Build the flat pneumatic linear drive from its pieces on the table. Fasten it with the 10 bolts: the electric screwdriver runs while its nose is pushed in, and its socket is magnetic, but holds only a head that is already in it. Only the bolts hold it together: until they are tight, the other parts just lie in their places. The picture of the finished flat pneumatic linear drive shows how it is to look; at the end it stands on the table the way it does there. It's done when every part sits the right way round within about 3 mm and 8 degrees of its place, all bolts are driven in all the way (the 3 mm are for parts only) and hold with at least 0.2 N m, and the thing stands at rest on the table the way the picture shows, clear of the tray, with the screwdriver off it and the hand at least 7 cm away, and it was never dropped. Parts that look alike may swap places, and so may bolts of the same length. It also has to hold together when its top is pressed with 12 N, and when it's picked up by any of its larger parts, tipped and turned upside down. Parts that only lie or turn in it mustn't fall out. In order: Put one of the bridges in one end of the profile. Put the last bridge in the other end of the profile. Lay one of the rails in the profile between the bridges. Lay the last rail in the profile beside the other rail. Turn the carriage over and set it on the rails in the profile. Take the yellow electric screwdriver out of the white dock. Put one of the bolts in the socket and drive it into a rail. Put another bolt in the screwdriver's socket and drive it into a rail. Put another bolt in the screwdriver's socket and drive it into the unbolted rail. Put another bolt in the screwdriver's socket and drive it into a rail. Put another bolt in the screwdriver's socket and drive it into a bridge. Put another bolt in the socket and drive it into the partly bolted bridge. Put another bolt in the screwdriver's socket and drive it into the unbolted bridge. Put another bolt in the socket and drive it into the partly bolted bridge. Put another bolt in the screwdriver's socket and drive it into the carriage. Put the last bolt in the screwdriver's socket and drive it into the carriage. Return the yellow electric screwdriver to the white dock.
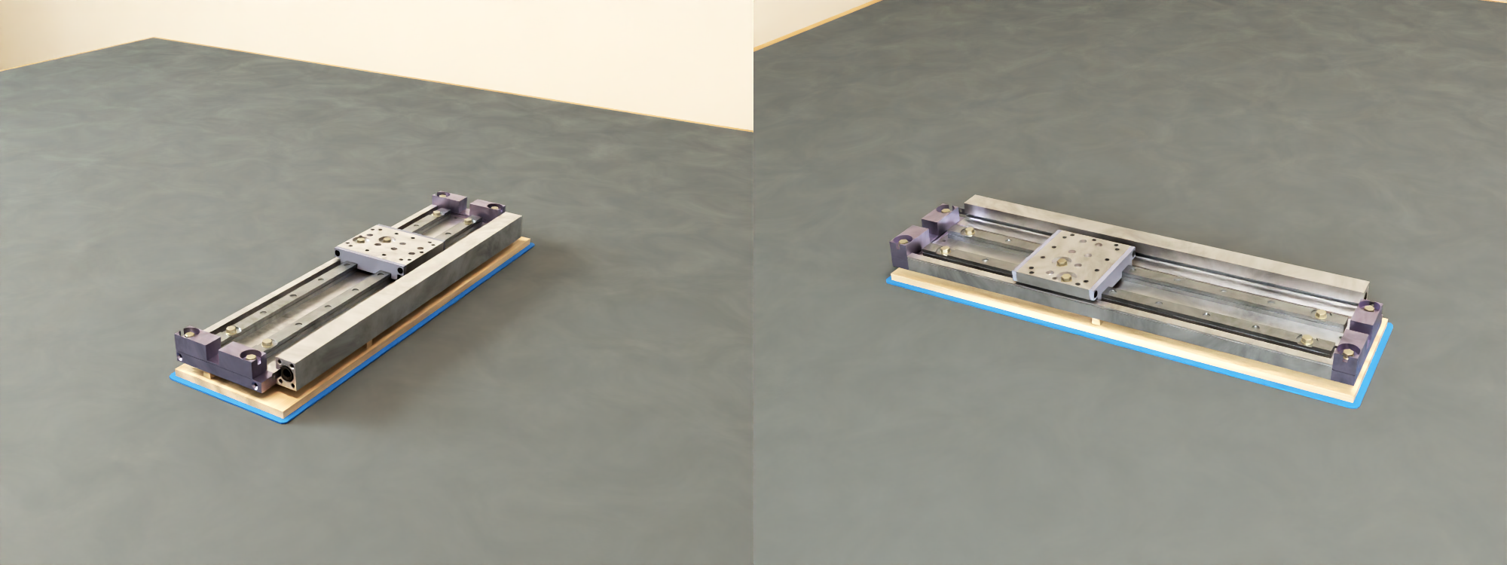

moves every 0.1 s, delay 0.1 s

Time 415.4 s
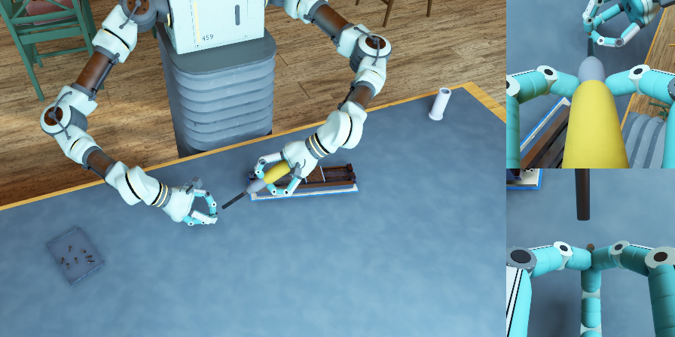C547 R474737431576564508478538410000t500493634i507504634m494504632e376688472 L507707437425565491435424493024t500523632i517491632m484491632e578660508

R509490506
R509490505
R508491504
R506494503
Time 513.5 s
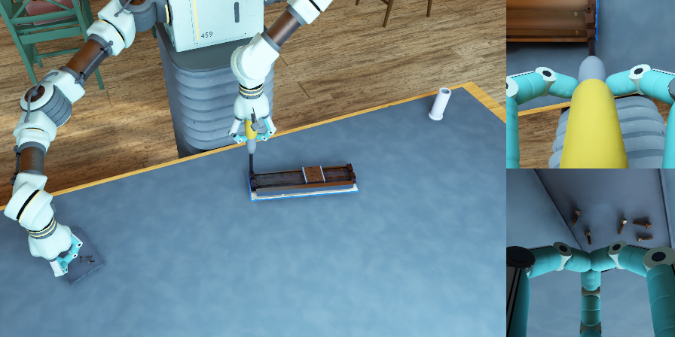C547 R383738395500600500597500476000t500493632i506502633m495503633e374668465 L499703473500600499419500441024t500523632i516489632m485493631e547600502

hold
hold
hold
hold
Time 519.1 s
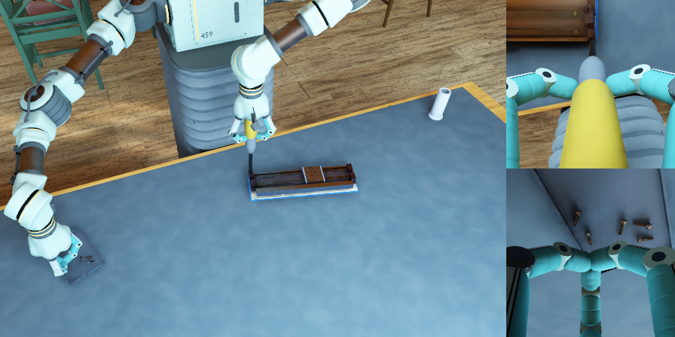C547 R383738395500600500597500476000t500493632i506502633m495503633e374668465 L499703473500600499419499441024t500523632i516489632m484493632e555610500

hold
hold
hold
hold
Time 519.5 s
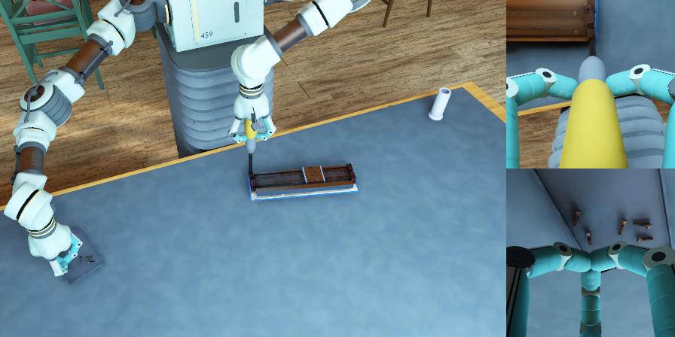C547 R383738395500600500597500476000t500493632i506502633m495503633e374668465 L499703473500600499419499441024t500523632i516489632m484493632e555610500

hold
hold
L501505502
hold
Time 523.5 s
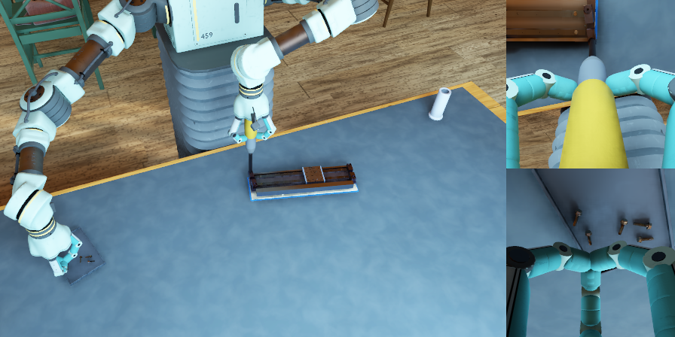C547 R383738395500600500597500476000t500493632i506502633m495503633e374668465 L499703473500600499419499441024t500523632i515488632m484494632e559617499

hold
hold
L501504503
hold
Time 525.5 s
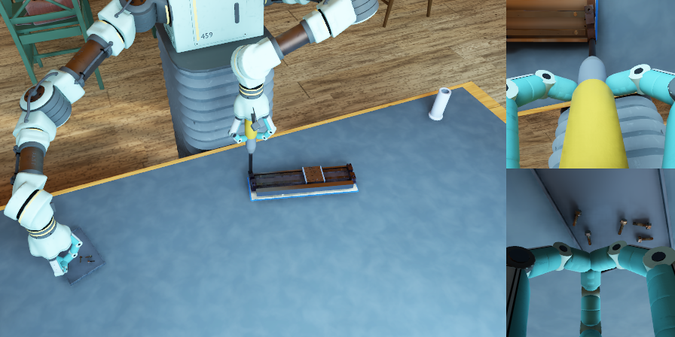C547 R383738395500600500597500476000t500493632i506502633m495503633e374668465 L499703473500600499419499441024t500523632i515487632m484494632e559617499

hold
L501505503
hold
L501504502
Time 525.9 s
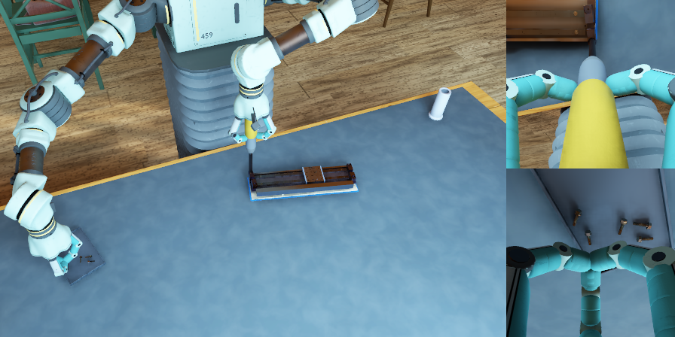C547 R383738395500600500597500476000t500493632i506502633m495503633e374668465 L499703473500600499419499441024t500523632i515487632m484494632e559617499

hold
hold
hold
hold
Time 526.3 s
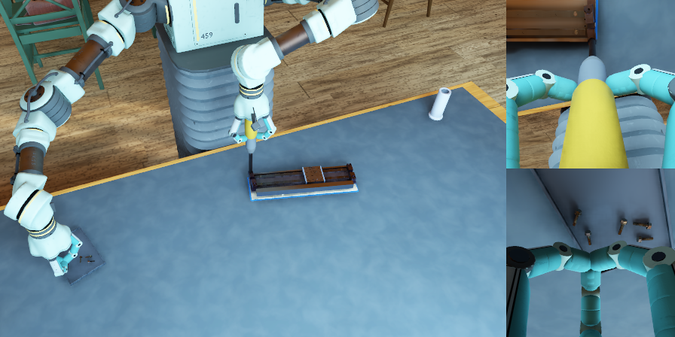C547 R383738395500600500597500476000t500493632i506502633m495503633e374668465 L499703473500600499419499441024t500523632i515487632m484494632e559617499

L501505503t500485490
hold
L501504503
hold
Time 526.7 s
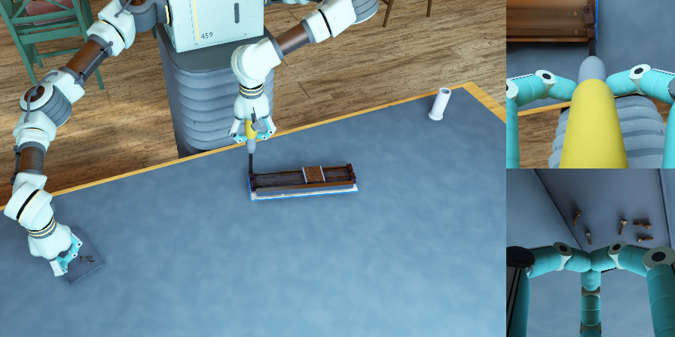C547 R383738395500600500597500476000t500493632i506502633m495503633e374668465 L499703473500600499419499441024t500523632i514487632m484494632e559617499

hold
hold
hold
hold
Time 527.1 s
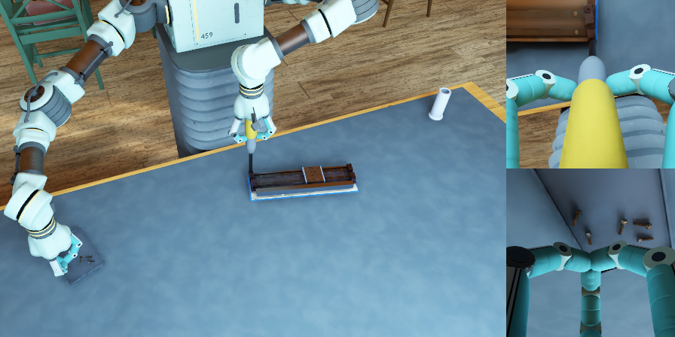C547 R383738395500600500597500476000t500493632i506502633m495503633e374668465 L499703473500600499419499441024t500523632i514487632m484494632e559617499

hold
Le505520496
hold
hold
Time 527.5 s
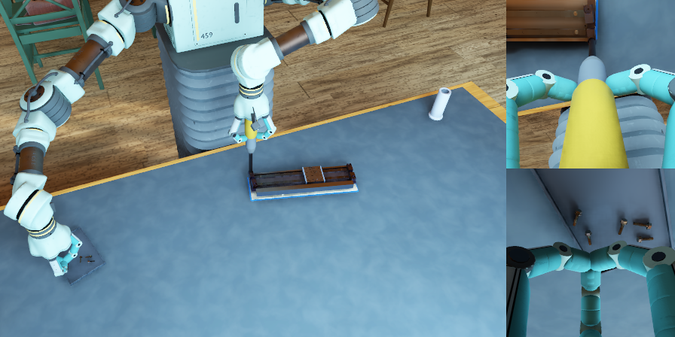C547 R383738395500600500597500476000t500493632i506502633m495503633e374668465 L499703473500600499419499441024t500523632i514487632m484494632e560618499

hold
hold
hold
Li482515484
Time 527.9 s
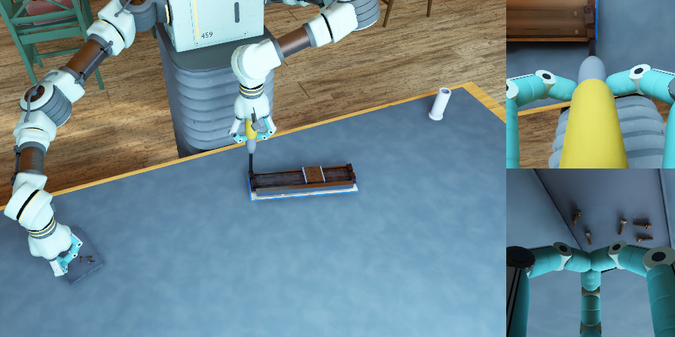C547 R383738395500600500597500476000t500493632i506502633m495503633e374668465 L499703473500600499419499441024t500523632i514487632m484494632e561621499

hold
hold
hold
hold
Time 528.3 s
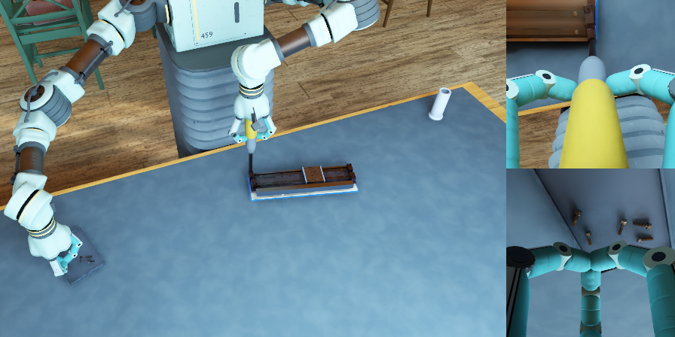C547 R383738395500600500597500476000t500493632i506502633m495503633e374668465 L499703473500600499419499441024t500523632i514487632m484494632e561621499

hold
hold
hold
hold
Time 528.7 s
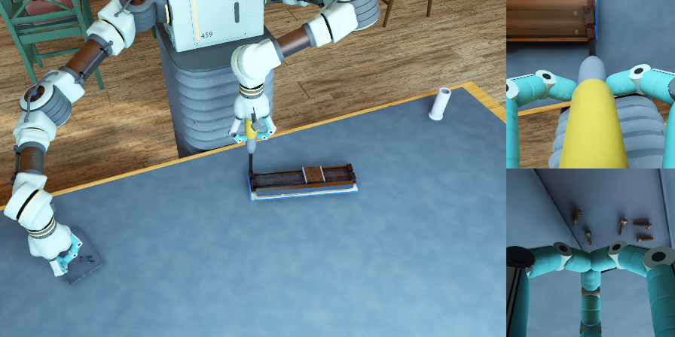C547 R383738395500600500597500476000t500493632i506502633m495503633e374668465 L499703473500600499419499441024t500523632i514487632m484494632e561621499

hold
hold
hold
hold
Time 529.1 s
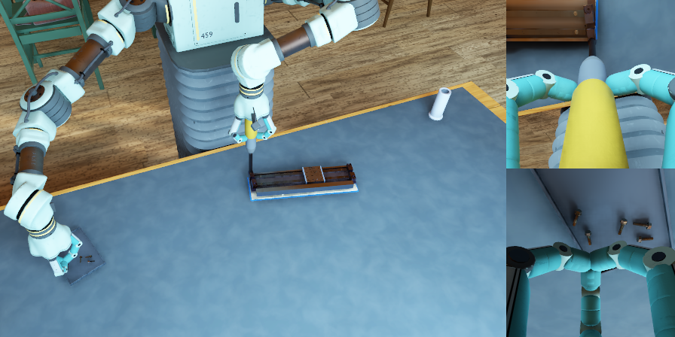C547 R383738395500600500597500476000t500493632i506502633m495503633e374668465 L499703473500600499419499441024t500523632i514487632m484494632e561621499

hold
hold
hold
hold
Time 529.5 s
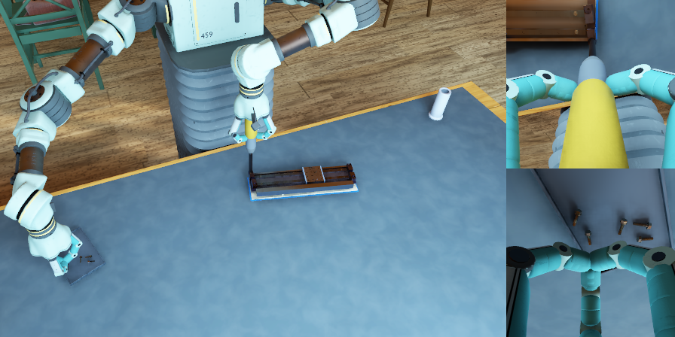C547 R383738395500600500597500476000t500493632i506502633m495503633e374668465 L499703473500600499419499441024t500523632i514487632m484494632e561621499

hold
hold
hold
hold
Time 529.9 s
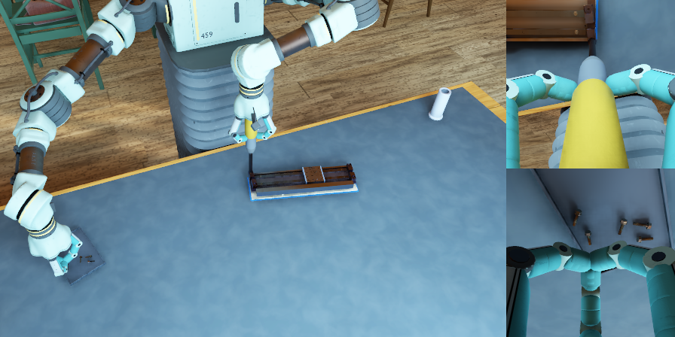C547 R383738395500600500597500476000t500493632i506502633m495503633e374668465 L499703473500600499419499441024t500523632i514487632m484494632e561621499

hold
hold
hold
hold
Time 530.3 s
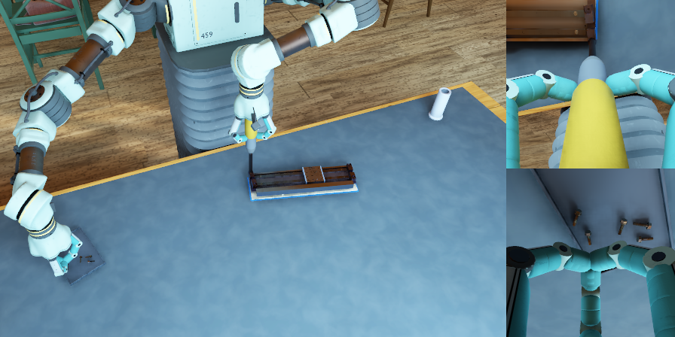C547 R383738395500600500597500476000t500493632i506502633m495503633e374668465 L499703473500600499419499441024t500523632i514487632m484494632e561621499

hold
hold
hold
hold
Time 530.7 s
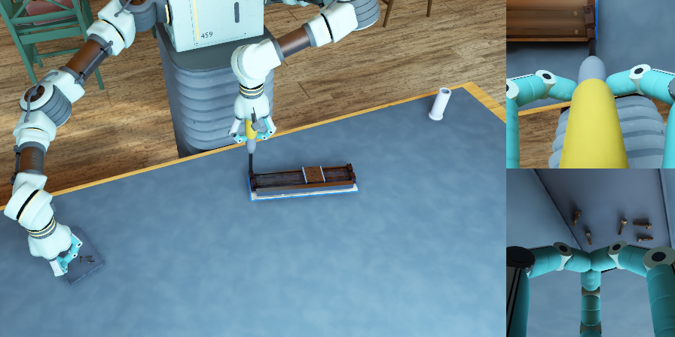C547 R383738395500600500597500476000t500493632i506502633m495503633e374668465 L499703473500600499419499441024t500523632i514487632m484494632e561621499

hold
hold
hold
hold
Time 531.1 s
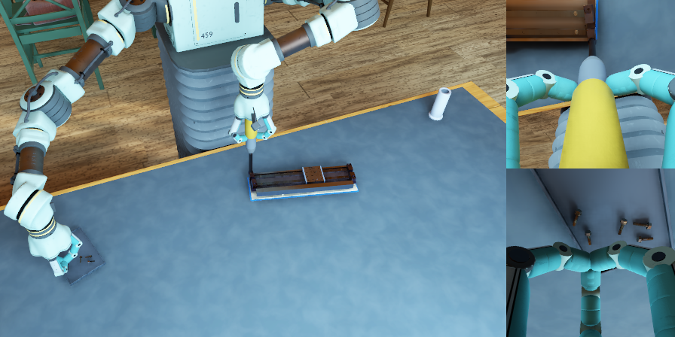C547 R383738395500600500597500476000t500493632i506502633m495503633e374668465 L499703473500600499419499441024t500523632i514487632m484494632e561621499

hold
hold
hold
hold
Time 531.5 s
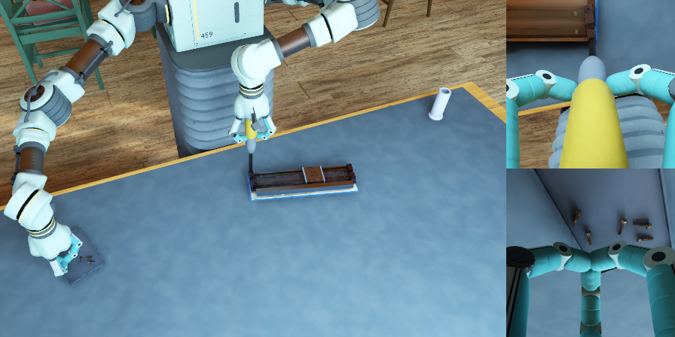C547 R383738395500600500597500476000t500493632i506502633m495503633e374668465 L499703473500600499419499441024t500523632i514487632m484494632e561621499

hold
hold
hold
hold
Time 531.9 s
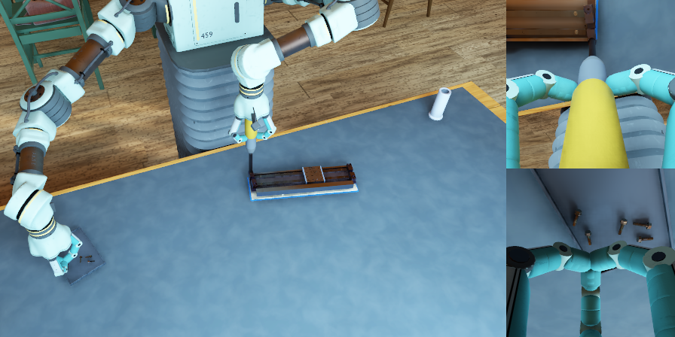C547 R383738395500600500597500476000t500493632i506502633m495503633e374668465 L499703473500600499419499441024t500523632i514487632m484494632e561621499

hold
hold
hold
hold
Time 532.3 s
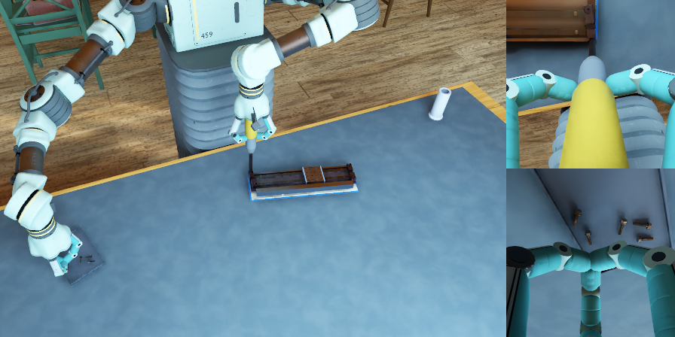C547 R383738395500600500597500476000t500493632i506502633m495503633e374668465 L499703473500600499419499441024t500523632i514487632m484494632e561621499

hold
hold
hold
hold
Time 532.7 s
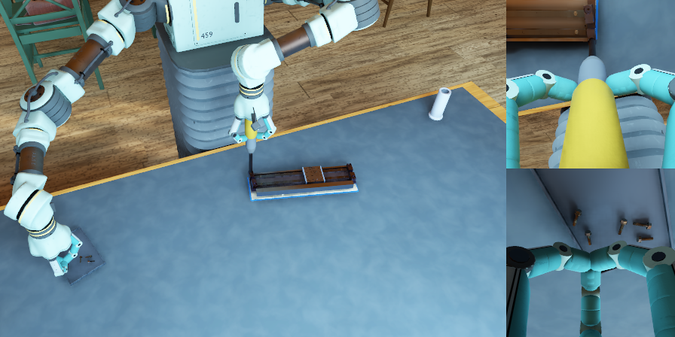C547 R383738395500600500597500476000t500493632i506502633m495503633e374668465 L499703473500600499419499441024t500523632i514487632m484494632e561621499

hold
hold
hold
hold
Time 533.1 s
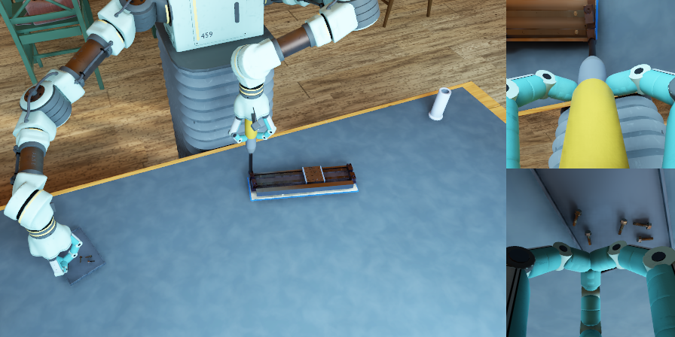C547 R383738395500600500597500476000t500493632i506502633m495503633e374668465 L499703473500600499419499441024t500523632i514487632m484494632e561621499

hold
hold
hold
hold
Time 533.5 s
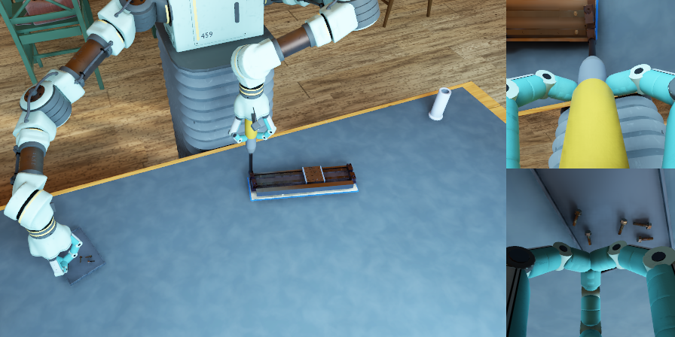C547 R383738395500600500597500476000t500493632i506502633m495503633e374668465 L499703473500600499419499441024t500523632i514487632m484494632e561621499

hold
hold
hold
hold
